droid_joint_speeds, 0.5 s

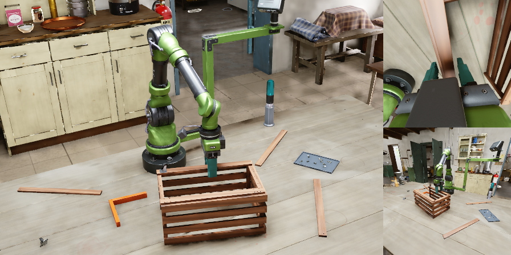R joints 6 6 14 121 -18 62 -80, 321 42 139, 0 0 -100, 95 -30 0, 48. Camera 1514 -548 981, -81 36 -46, 42 90 -4

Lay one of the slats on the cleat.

[0.00, -0.04, 0.00, -0.05, -0.02, 0.11, -0.05, 0.49]
